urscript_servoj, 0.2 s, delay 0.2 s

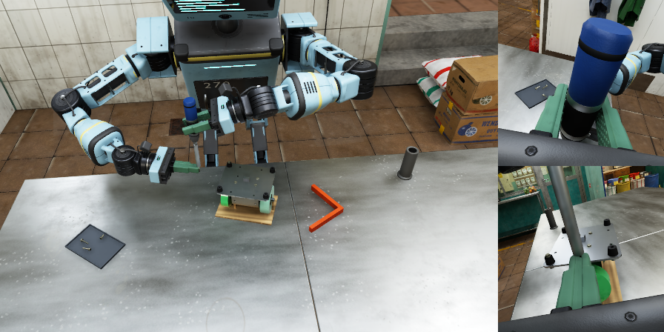R joints 91 60 -75 108 -15 33 -96, 511 -124 155, 18 98 -8, 98 -18 0, 0. L joints 128 24 -89 98 -46 23 -40, 513 -125 311, 3 -97 -25, -100 -3 0, 31. Torso joints 338. Base. Camera 1383 -7 948, -74 3 -67, 7 100 -3
servoj([1.5851, 1.0549, -1.3084, 1.8768, -0.2660, 0.5824, -1.6836]) # right
rq_move(255) # right
servoj([2.2367, 0.4259, -1.5497, 1.7088, -0.8008, 0.3996, -0.7063]) # left
rq_move(183) # left
set_torso([0.338])
set_base([0.000, 0.000, 0.0000])

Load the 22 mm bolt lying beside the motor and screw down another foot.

servoj([1.5826, 1.0544, -1.3040, 1.8777, -0.2614, 0.5829, -1.6872]) # right
servoj([2.2322, 0.4254, -1.5491, 1.7095, -0.8012, 0.3980, -0.7086]) # left
rq_move(254) # left
